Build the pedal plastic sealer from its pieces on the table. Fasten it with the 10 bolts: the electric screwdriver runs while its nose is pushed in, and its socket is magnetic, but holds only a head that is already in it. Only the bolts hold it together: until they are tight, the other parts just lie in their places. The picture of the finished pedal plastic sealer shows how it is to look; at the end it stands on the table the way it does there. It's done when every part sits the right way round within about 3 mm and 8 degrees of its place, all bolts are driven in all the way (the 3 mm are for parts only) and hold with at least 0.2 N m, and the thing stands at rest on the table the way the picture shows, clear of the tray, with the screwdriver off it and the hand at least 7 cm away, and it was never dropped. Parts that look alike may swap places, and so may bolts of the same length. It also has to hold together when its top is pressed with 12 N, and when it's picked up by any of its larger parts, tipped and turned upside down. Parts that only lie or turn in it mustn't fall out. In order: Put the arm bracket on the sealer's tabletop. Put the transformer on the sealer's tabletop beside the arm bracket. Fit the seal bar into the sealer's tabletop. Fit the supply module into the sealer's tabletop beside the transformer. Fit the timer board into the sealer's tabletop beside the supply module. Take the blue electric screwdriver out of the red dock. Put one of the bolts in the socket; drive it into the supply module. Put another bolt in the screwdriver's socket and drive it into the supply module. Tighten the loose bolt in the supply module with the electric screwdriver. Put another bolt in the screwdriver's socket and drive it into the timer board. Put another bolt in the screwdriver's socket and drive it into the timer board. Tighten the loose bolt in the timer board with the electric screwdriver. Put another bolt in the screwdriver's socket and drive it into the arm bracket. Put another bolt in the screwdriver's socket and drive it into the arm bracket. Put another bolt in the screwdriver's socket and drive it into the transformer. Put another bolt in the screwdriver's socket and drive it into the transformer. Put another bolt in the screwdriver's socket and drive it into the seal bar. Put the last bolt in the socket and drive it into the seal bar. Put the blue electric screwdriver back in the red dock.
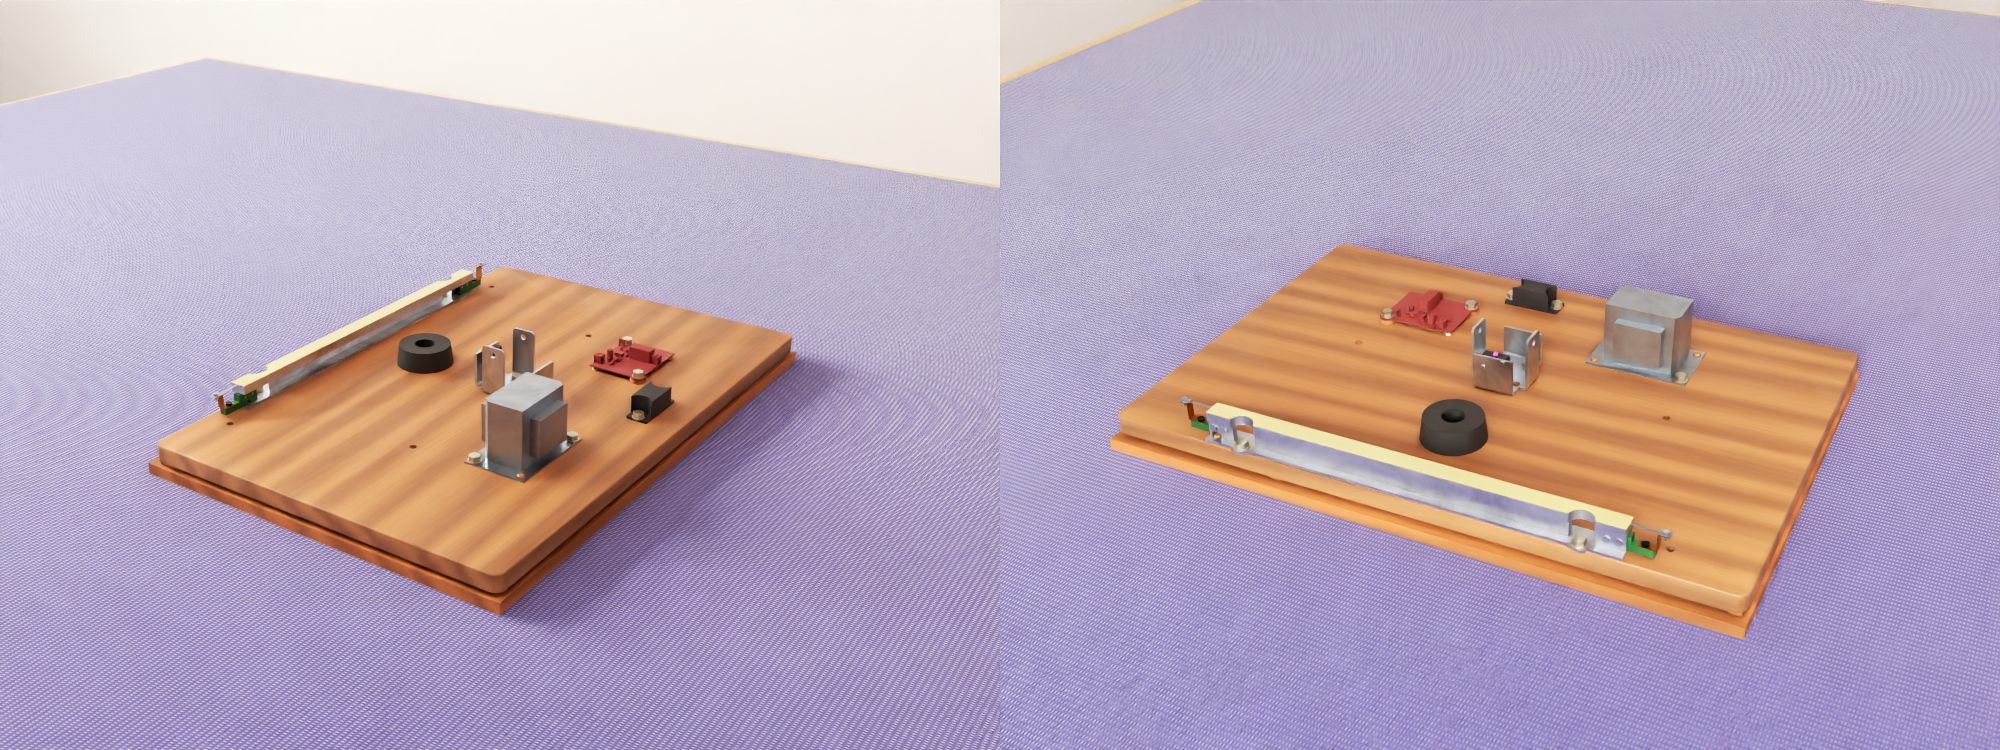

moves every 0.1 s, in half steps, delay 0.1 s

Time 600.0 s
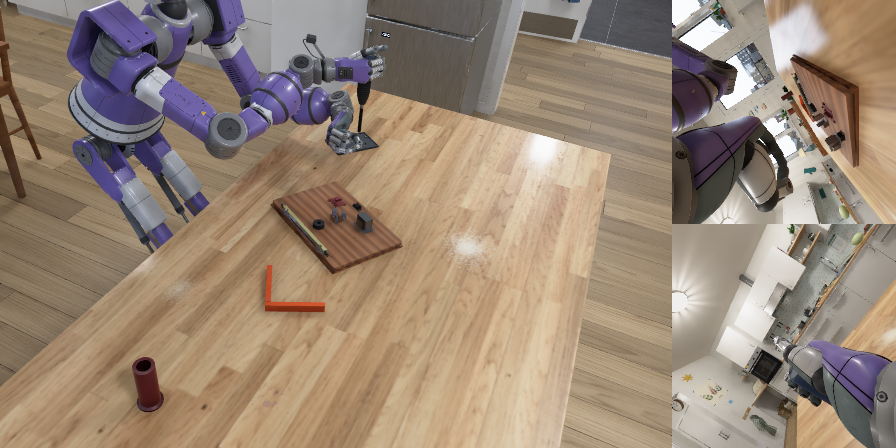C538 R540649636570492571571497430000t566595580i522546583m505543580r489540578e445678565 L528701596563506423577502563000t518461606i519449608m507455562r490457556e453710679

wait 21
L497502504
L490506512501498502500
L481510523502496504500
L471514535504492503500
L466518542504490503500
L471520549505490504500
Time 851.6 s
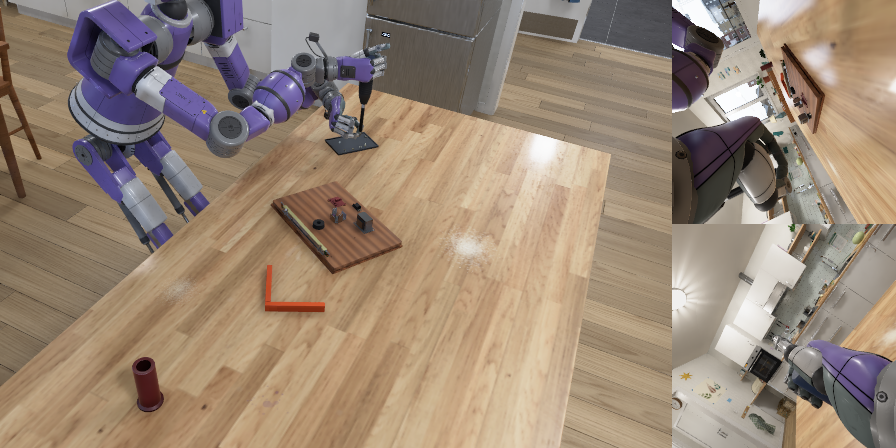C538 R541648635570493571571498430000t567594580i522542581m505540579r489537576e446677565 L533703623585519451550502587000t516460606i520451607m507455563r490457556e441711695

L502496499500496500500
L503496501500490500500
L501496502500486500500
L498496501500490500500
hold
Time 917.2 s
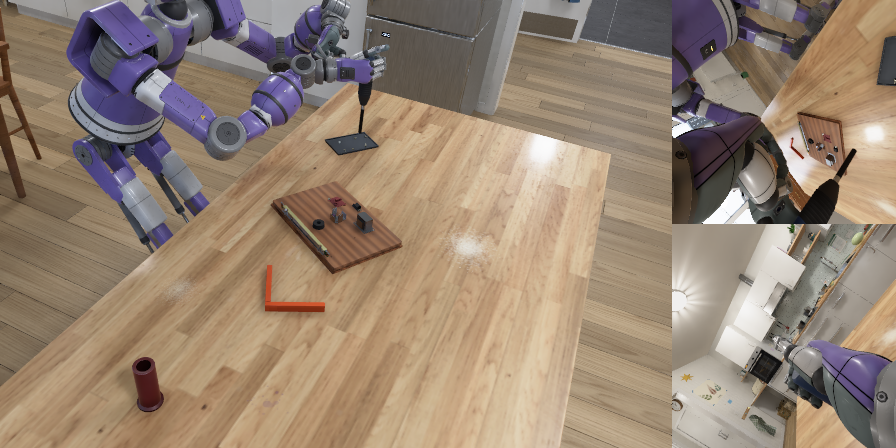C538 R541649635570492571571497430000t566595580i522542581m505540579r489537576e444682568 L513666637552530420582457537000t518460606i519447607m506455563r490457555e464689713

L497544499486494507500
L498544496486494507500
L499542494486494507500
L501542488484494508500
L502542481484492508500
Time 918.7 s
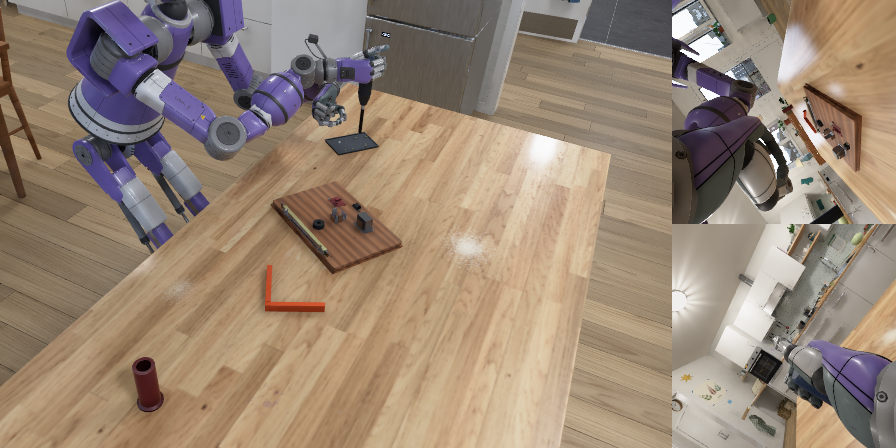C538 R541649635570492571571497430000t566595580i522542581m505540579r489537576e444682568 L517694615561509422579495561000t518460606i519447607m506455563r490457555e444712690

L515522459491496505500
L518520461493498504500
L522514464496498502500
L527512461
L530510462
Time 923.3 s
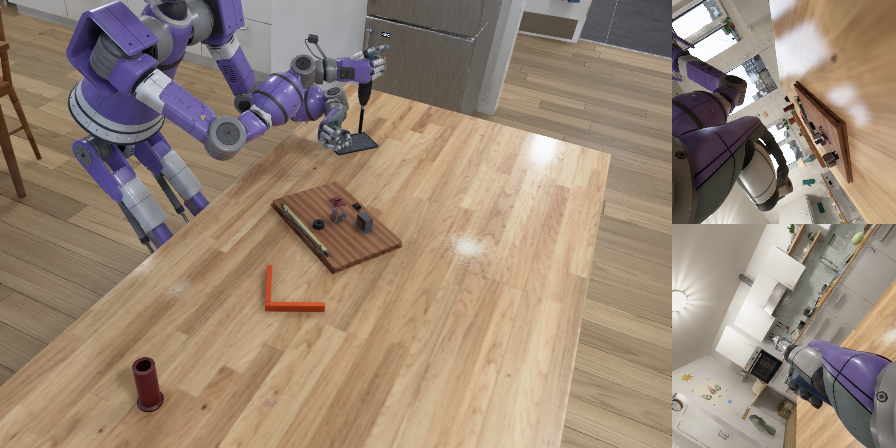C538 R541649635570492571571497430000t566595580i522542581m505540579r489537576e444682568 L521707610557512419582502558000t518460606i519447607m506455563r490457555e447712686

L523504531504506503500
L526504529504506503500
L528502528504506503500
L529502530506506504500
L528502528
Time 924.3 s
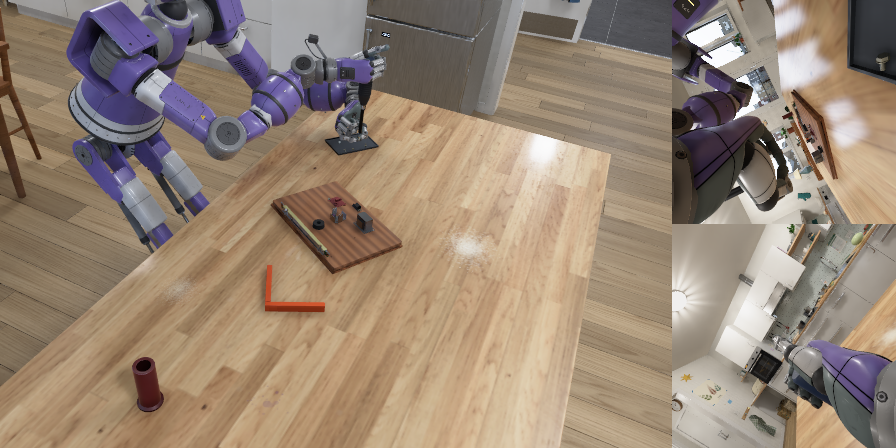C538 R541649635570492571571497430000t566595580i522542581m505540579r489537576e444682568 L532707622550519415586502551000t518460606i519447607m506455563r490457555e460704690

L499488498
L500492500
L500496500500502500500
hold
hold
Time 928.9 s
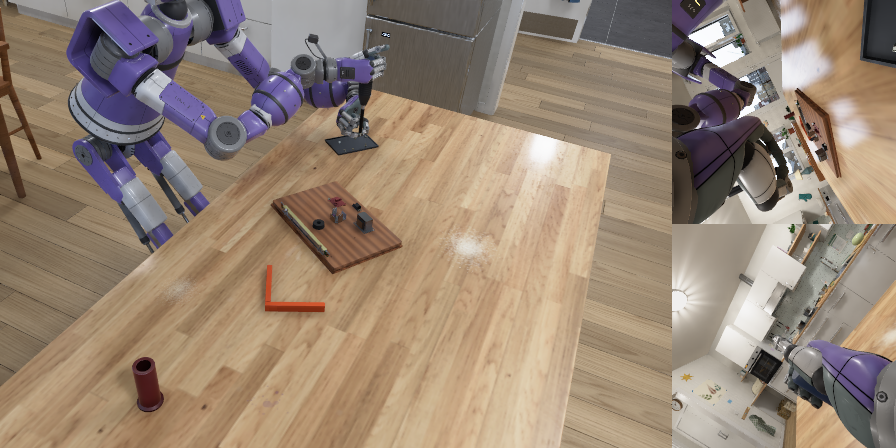C538 R541649635570493571571497430000t566595580i522542581m505540579r489537576e444682568 L533704622549519415586502551000t517460606i519447608m506455563r490457555e462703690

hold
hold
L498498501
hold
L497500499
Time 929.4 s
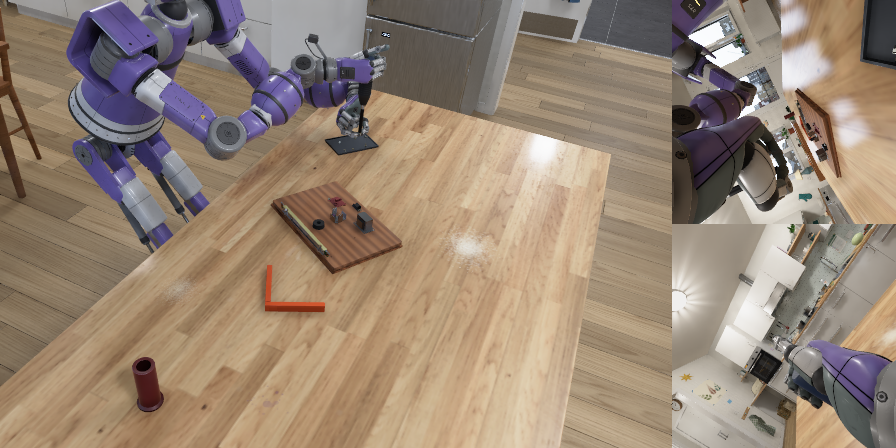C538 R541649635570493571571498430000t566595580i522542581m505540579r489537576e444682568 L532704623549519415586502551000t517460606i519447608m506455563r490457555e461703691

L499500498
L502500499
hold
hold
hold
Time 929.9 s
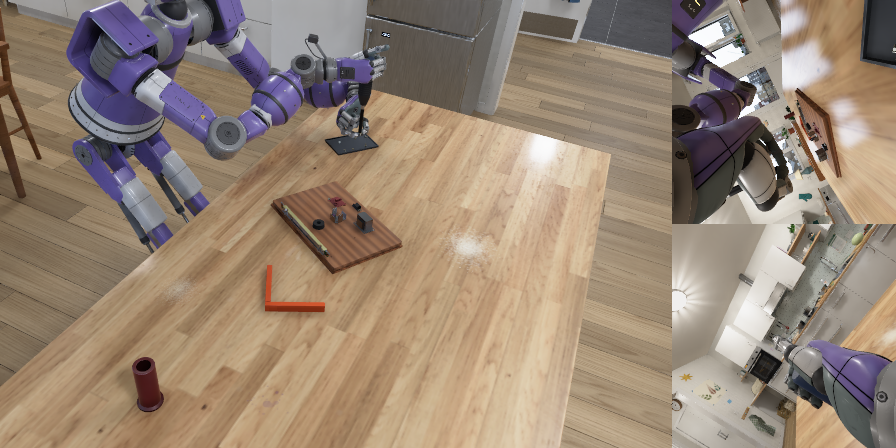C538 R541649635570492571571497430000t566595580i522542581m505540579r489537576e444682568 L533704623549519415586502551000t517460606i519447608m506455563r490457555e461703690

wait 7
L499502498t500496499i501506496
Lt500496498
L499504498
hold
hold
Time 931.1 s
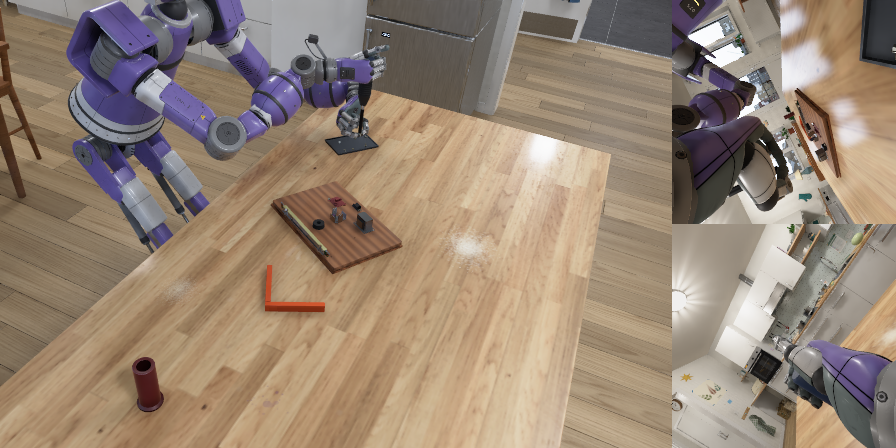C538 R541649635570492571571497430000t566595580i522542581m505540579r489537576e444682568 L533704622549519415586502551000t517460606i519447608m506455563r490457555e461703690

hold
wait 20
L496498502
L495498503
L496496502
L498496501
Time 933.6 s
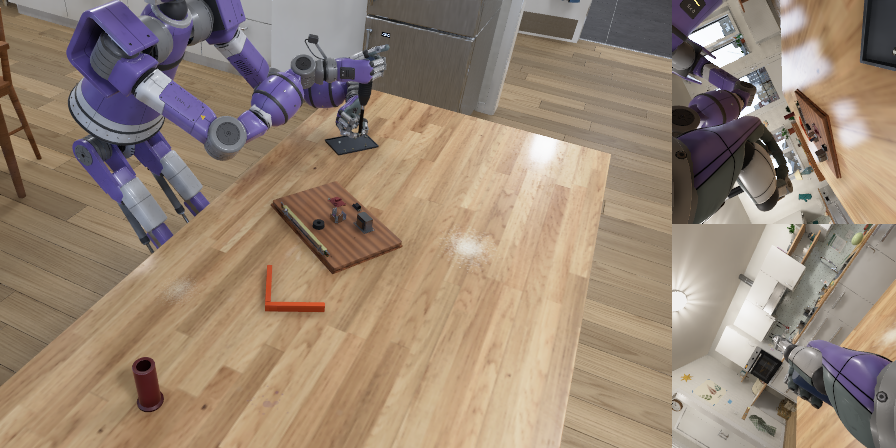C538 R541649635570492571571497430000t566595580i522542581m505540579r489537576e444682568 L532704623549519415586502551000t517460606i519447608m506455563r490457555e461703691

hold
hold
L498502501
L498504501
hold
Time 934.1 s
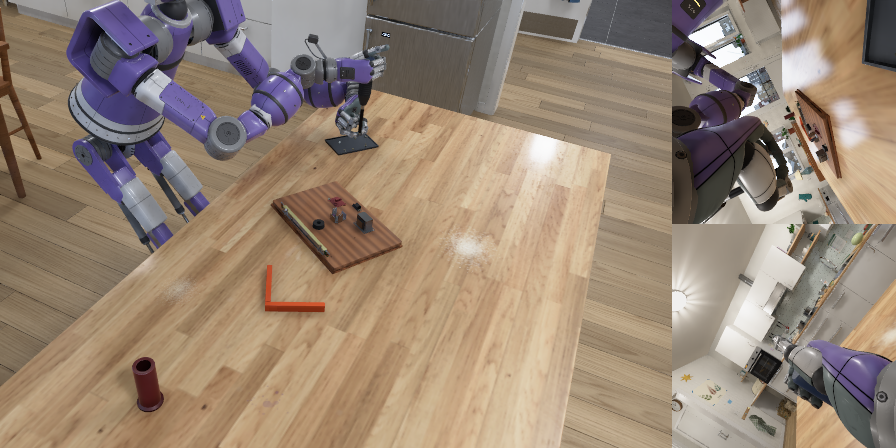C538 R541649635570492571571498430000t566595580i522542581m505540579r489537576e444682568 L532704623549519415586502551000t517460606i519447608m506455563r490457555e461703691

L500500500
L500498500
L500496500
hold
hold
L499500498
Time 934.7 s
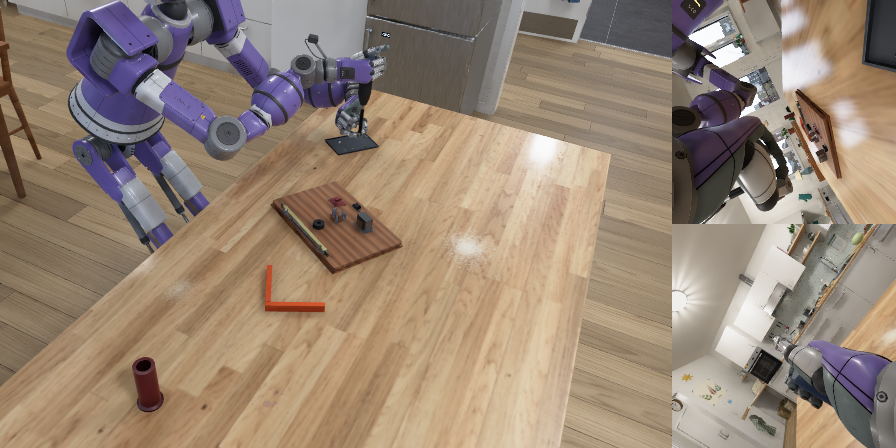C538 R541649635570492571571497430000t566595580i522542581m505540579r489537576e444682568 L532704623549519415586502551000t517460606i519447608m506455563r490457555e461703691

L499502498
L499502498
hold
L499498498
hold
L500496500
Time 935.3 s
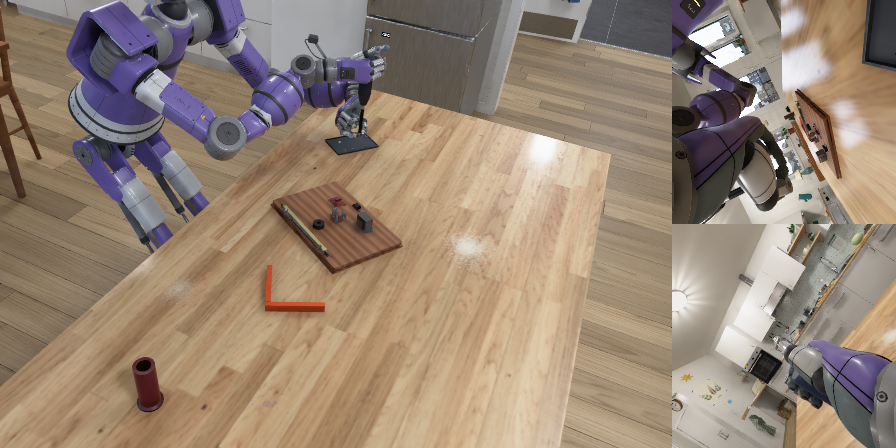C538 R541649635570492571571497430000t566595580i522542581m505540579r489537576e444682568 L532704622549519415586502551000t517460606i519447608m506455563r490457555e461703691

hold
L501500502
L503502501
hold
hold
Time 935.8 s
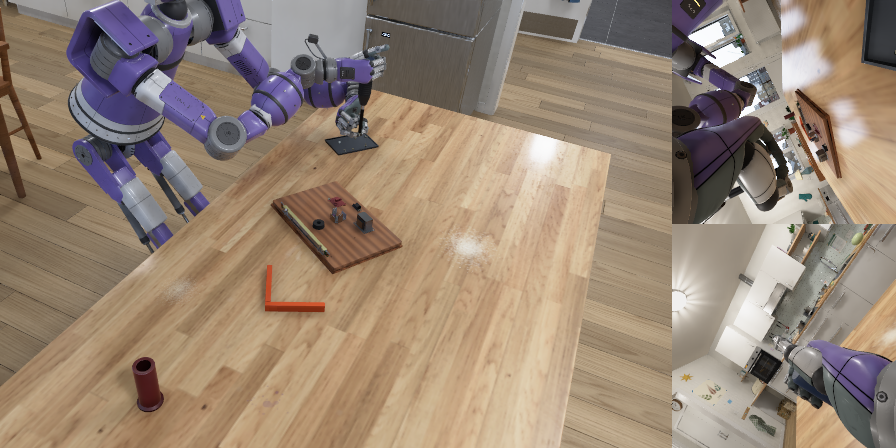C538 R541649635570492571571497430000t566595580i522542581m505540579r489537576e444682568 L532704622549519415586502551000t517460606i519447608m506455563r490457555e461703691

hold
L500496500
Li502506495
hold
Li501506495
Lt500496499
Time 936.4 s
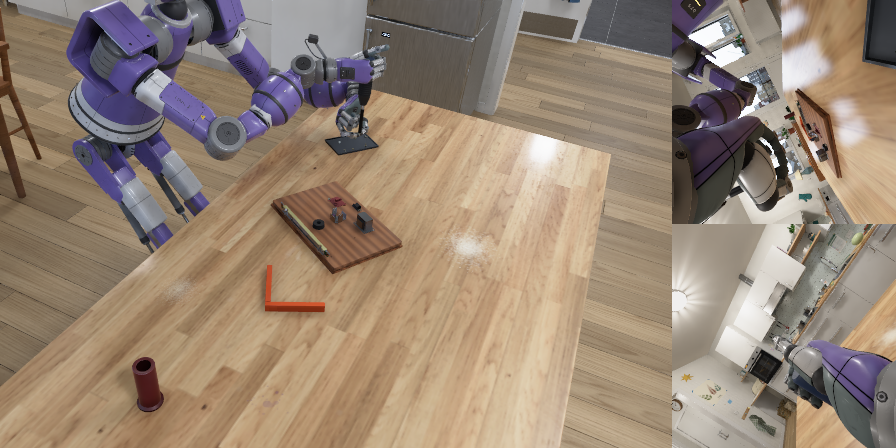C538 R541649635570492571571497430000t566595580i522542581m505540579r489537576e444682568 L532703622549519415586502551000t517460606i521447607m506455563r490457555e461703691

Li500506496
hold
hold
hold
hold
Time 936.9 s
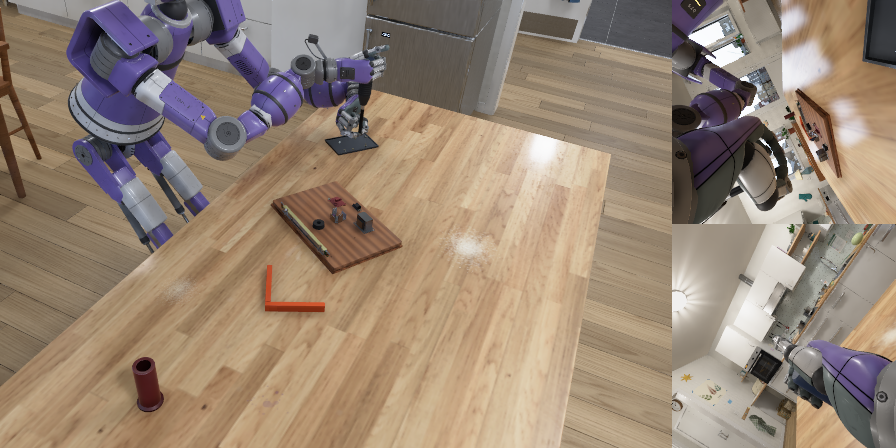C538 R541649635570492571571497430000t566595580i522542581m505540579r489537576e444682568 L532703622549519415586502551000t517460606i520447608m506455563r490457555e461703691

hold
hold
hold
L497502499
L497504499
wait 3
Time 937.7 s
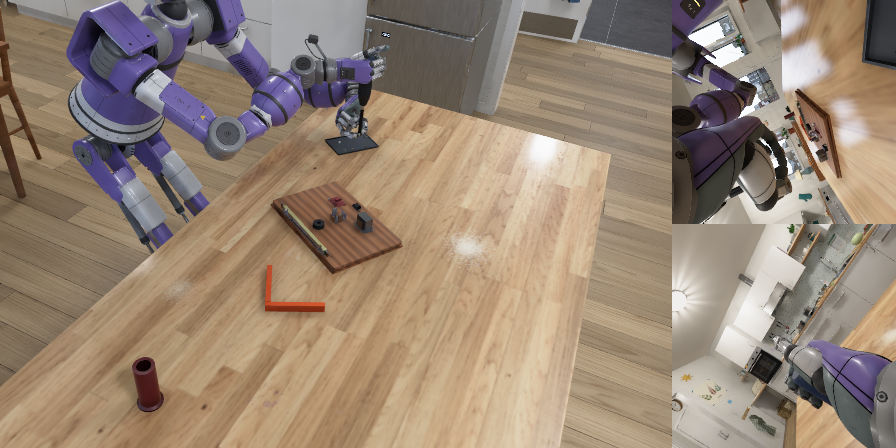C538 R541649635570492571571497430000t566595580i522542581m505540578r489537576e444682568 L532704622549519415586502551000t517460606i520447608m506455563r490457555e461703691

L500502500t502496498
hold
hold
hold
hold
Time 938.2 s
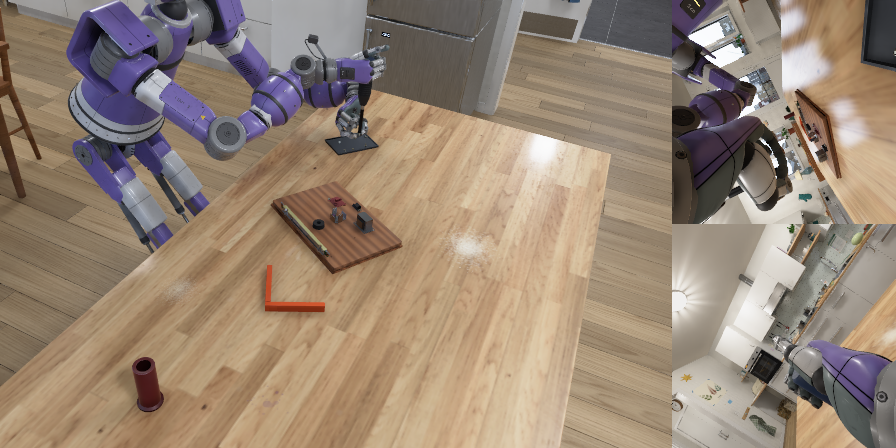C538 R541649635570492571571497430000t566595580i522542581m505540578r489537576e444682568 L532704622549519415586502551000t518460606i520447607m506455563r490457555e461703691

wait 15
Lt501497499
hold
hold
hold
Li500504497
Lt500499500i500501499
Lt500501500i500499500
Lt500502500i500498500
Lt500503500i500498500
Lt500503500i500497500
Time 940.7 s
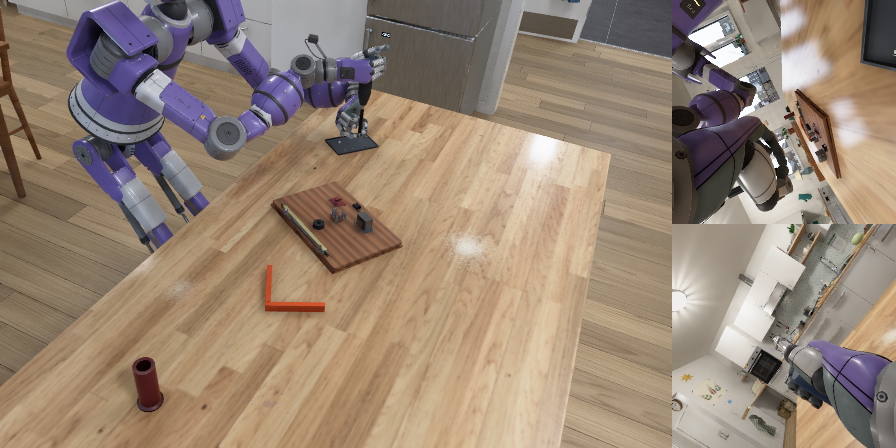C538 R541649635570492571571497430000t566595580i522542581m505540578r489537576e444682568 L532704622549519415586502551000t518461606i520446607m506455563r490457555e461703691

Lt500503500i500495500m500501505r500501504
Li499496500m500501506r500501505
Lm500500506r500500506
Lt500501500m500500506r500501506
Li499500500m500501505r500501505
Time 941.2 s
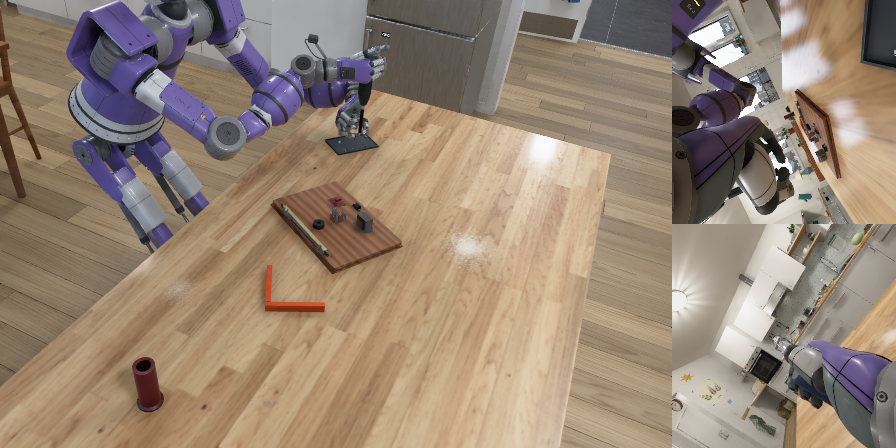C538 R541649635570492571571497430000t566595580i522542581m505540578r489537576e444682568 L532704622549519415586502551001t518464606i519441608m506456569r490458561e461703691

Lt500501501m500501504
Lm500500502r500501502
R500498500e503490492 L498502501
R500496500e505484488 L497502504
R499492498e507480487 L494502510
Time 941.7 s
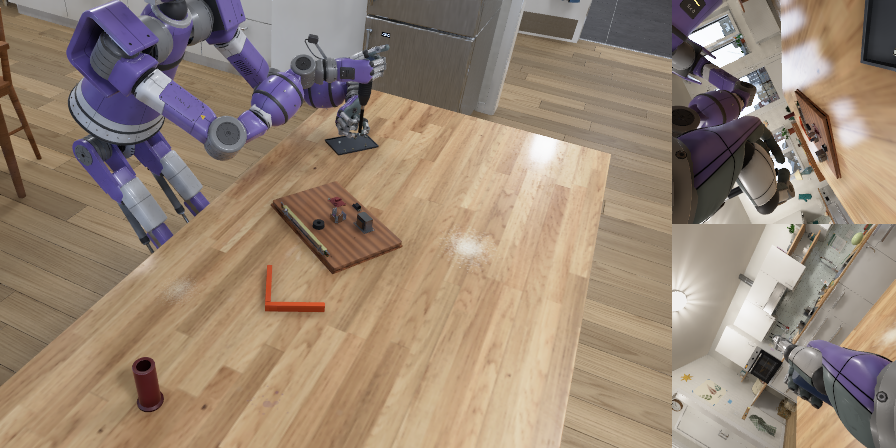C538 R541649635570492571571497430000t566595580i522542581m505540578r489537576e444681567 L532704623549519415586502551002t518465607i518441608m506456574r490460566e461703691

R499488498e508482489 L490502516501498502500
R497486495 L489502523502494508500
R497488486498502501500 L491502531505488513500
R496492466498506501500 L498500535507478523500
R494500449498510501500 L503498532510470533500
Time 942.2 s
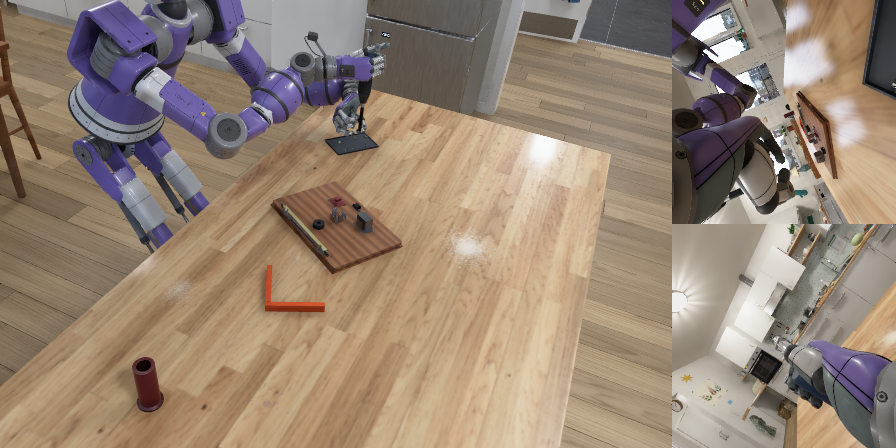C538 R541646633571492570570497429000t566595580i522542581m505540578r489537576e444679564 L530705628553525419583507556002t518465607i518441608m506456574r490460566e456704696

R490508429500514500500 L508496525513466543500
R488512414500516500500e471520456 L514496518515462546500
R487516408498516501500 L512498501516458548500
R487520412498516501500e467516454 L510500484516458548500e501498502
R488526412500518500500e465518457 L505504466514458549500
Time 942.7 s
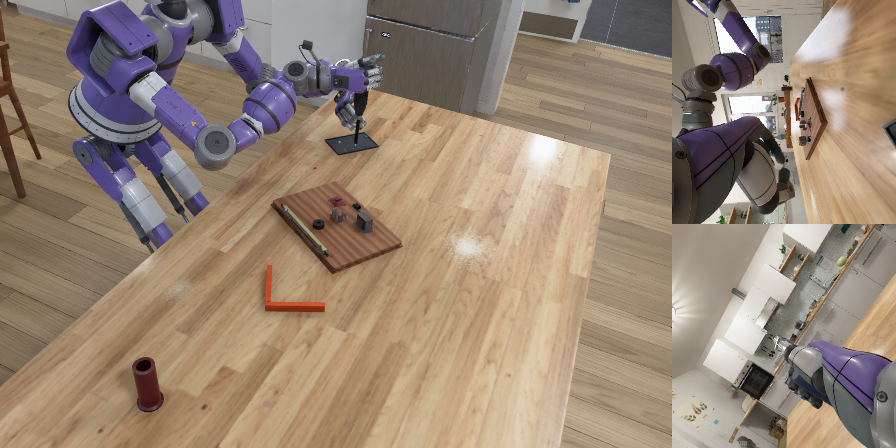C538 R538649613579492561561497421000t566595580i522542581m505540578r489537576e437684554 L533706633560556444553525581002t518465607i518441608m506456574r490460566e454704701

R488534410500518500500 L506506454515458551500
R488536414500516500500e452542484 L506506445516458548500
R488542416498514501500e447550498 L507504443516458548500
R490546429498512501500e451550509 L507506443514458549500
R494548440500512500500 L508508442514458549500
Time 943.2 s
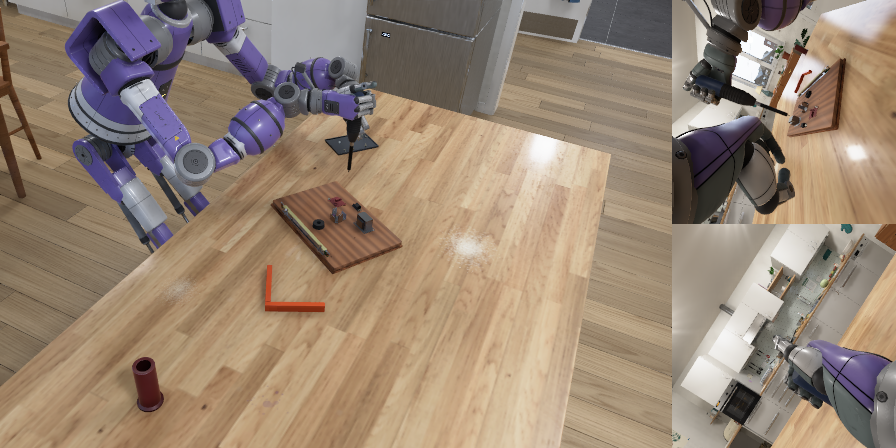C538 R535659590587492549549497413000t566595580i522542581m505540578r489537576e424694550 L534709622544586474507525597002t518465607i518441608m506456574r490460566e462702691

R497548459501510502500e465536520 L507512436514462545500
R498546474 L506516427514464540500
R499542489 L506520416512468537500
R500534496 L505520410509472531500
R501524502 L507520413508478525500
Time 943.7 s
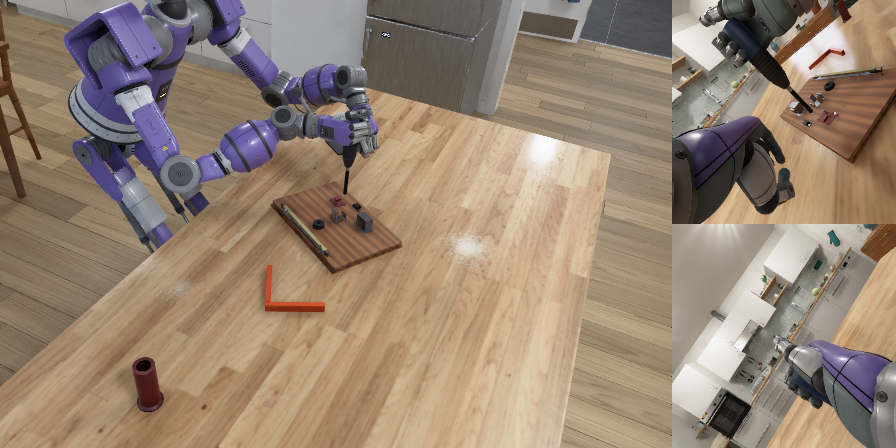C538 R535671582589492545544497410000t566595580i522542581m505540578r489537576e417701554 L535713604514599495469509595002t518465607i518441608m506456574r490460566e472697670

R499516503 L508518424506484520500
L506514445505488513500e517476455
L502510465502492508500
R500496500 L501506484
hold
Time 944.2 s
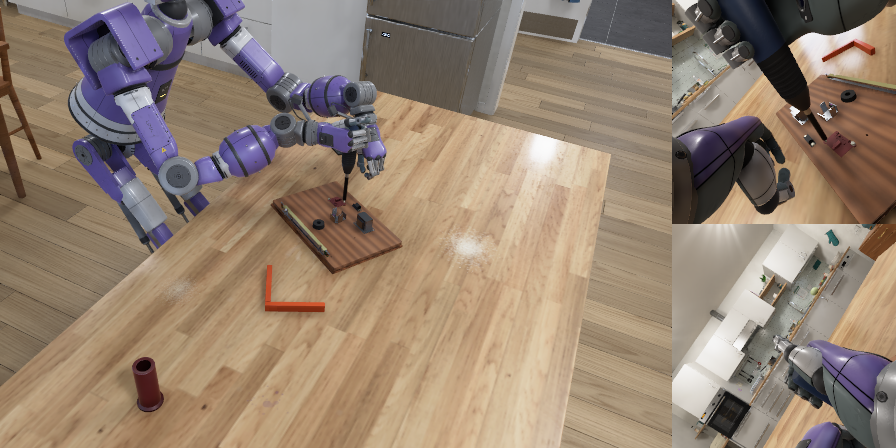C538 R535674582589492544544498410000t566595580i522542581m505540578r489537576e417702555 L536717589500600501457499590002t518465607i518441608m506456574r490460566e476692658

hold
hold
hold
hold
hold
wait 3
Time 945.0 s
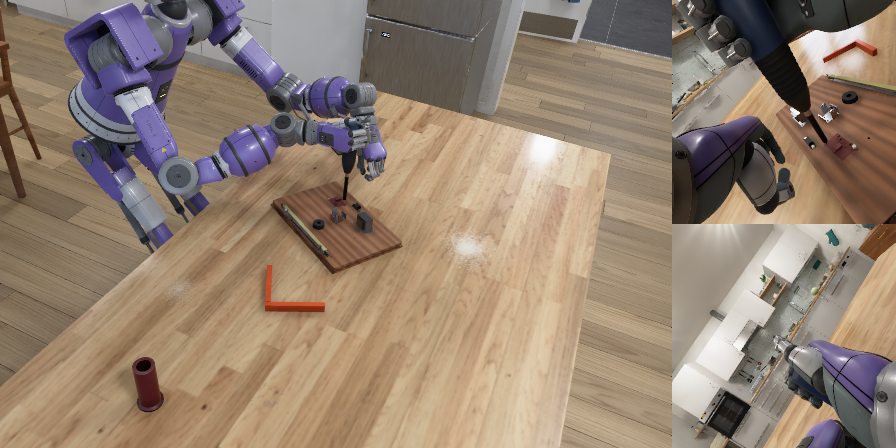C538 R535674582589492544544498410000t566595580i522542581m505540578r489537576e417702555 L536717589500600500457500590002t518465607i518441608m506456574r490460566e476692658

hold
hold
hold
hold
hold
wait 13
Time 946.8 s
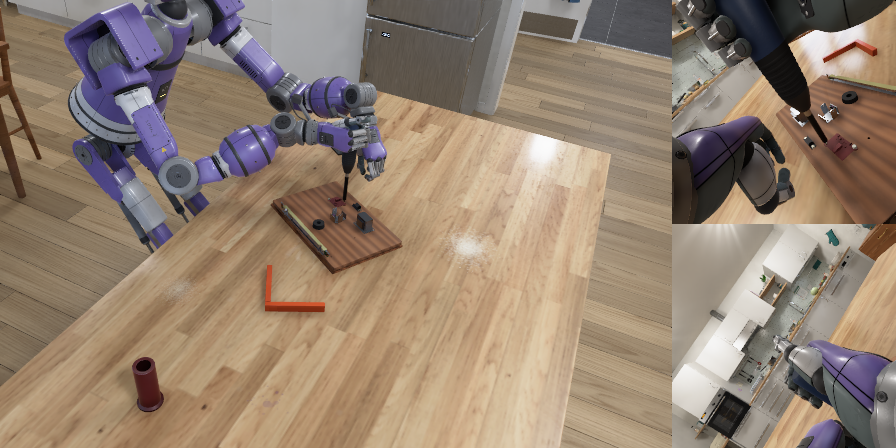C538 R535674582589492544544498410000t566595580i522542581m505540578r489537576e417702555 L536717589500600500457500590002t518465607i518441608m506456574r490460566e476692658

hold
hold
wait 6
R500500500
R502500499
R502502499498502501500
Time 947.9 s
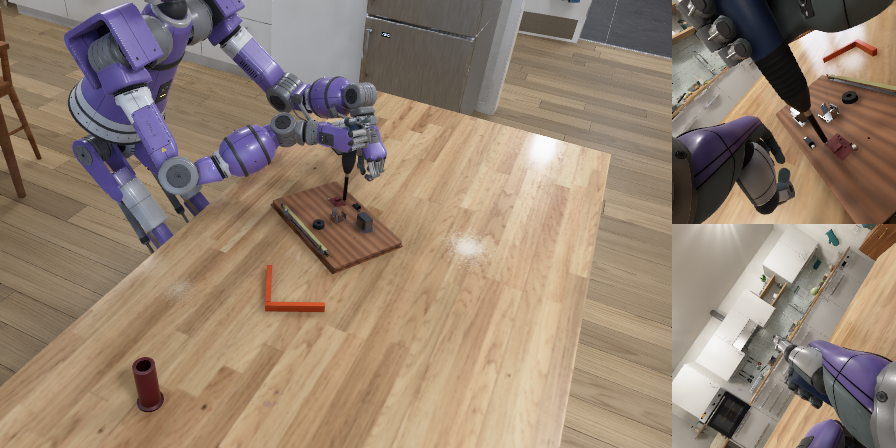C538 R535674582589492544544498410000t566595580i522542581m505540578r489537576e417702555 L536717589500600500457500590002t518465607i518441608m506456574r490460566e476692658

R503504501
hold
R500502500
hold
hold
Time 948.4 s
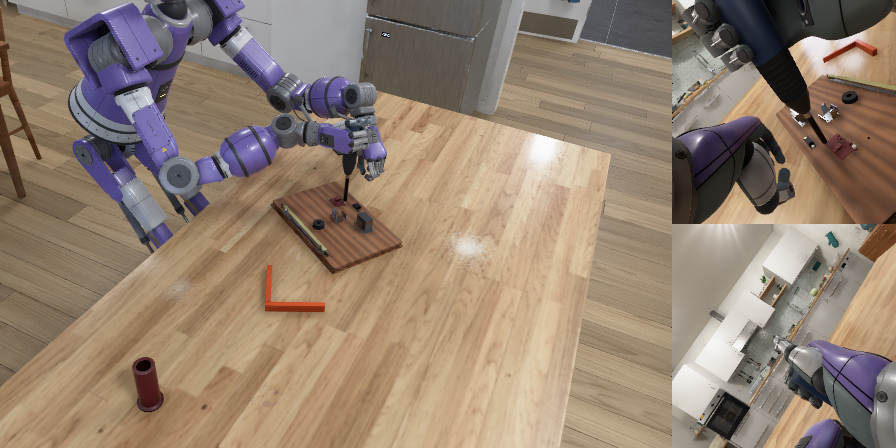C538 R535675582590492544544497410000t566595580i522542581m505540578r489537576e417703556 L536717589500600500457500590002t518465607i518441608m506456574r490460566e476692658

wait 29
R500498500
hold
R500500500
R500502500
hold
R500502500
hold
hold
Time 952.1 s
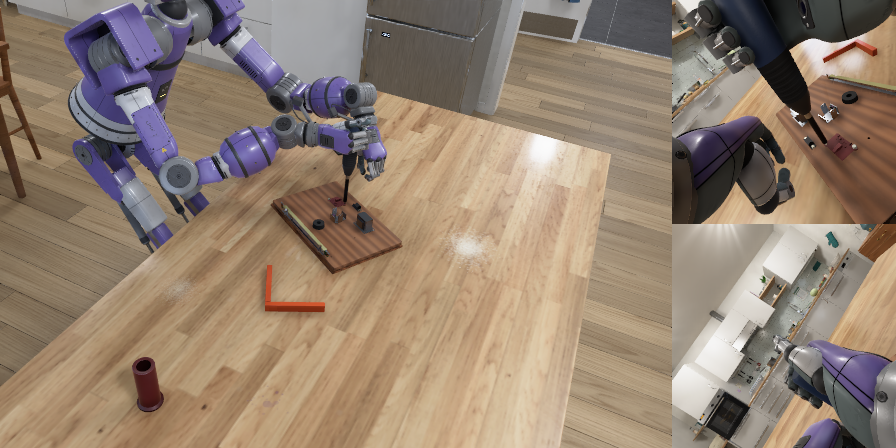C538 R535675581590492544544497410000t566595580i522542581m505540578r489537576e416703556 L536717589500600500457500590002t518465607i518441608m506456574r490460566e476692658

hold
R497500499
hold
R500502500
hold
R500500500
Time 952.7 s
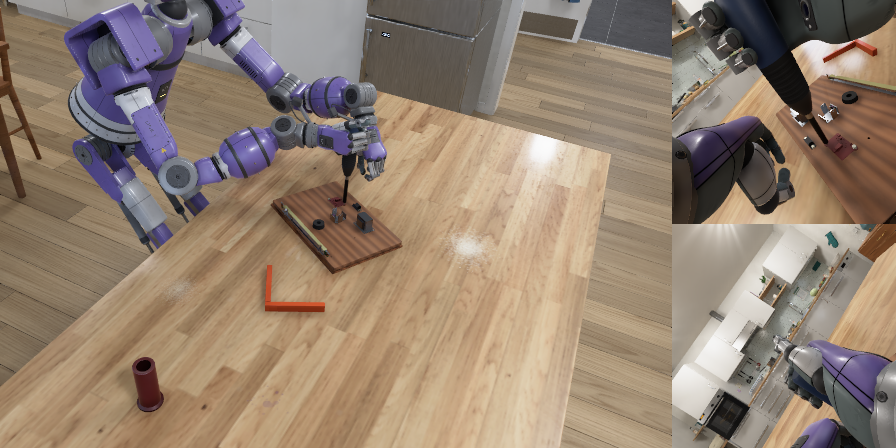C538 R535676581590492544544497410000t566595580i522542581m505540578r489537576e416703556 L536717589500600500457500590002t518465607i518441608m506456574r490460566e476692658

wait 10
R500500500
hold
R500502500
hold
hold
R501500502
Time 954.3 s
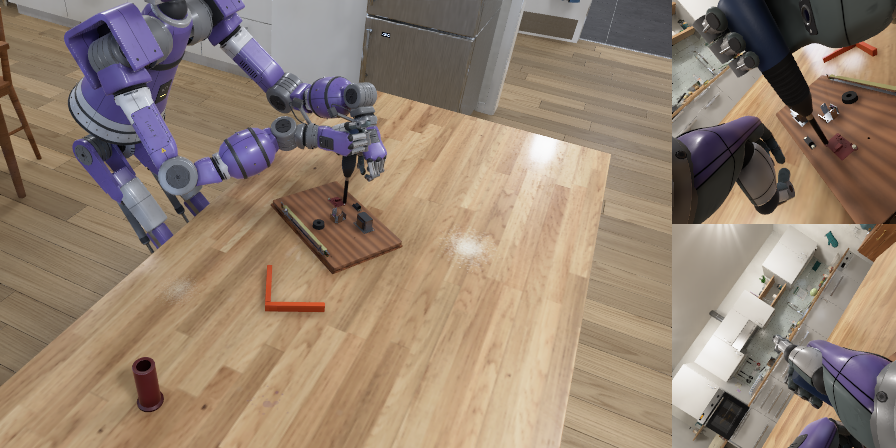C538 R535676581590492544544497410000t566595580i522542581m505540578r489537576e416703556 L536717589500600500457500590002t518465607i518441608m506456574r490460566e476692658

hold
hold
hold
hold
hold
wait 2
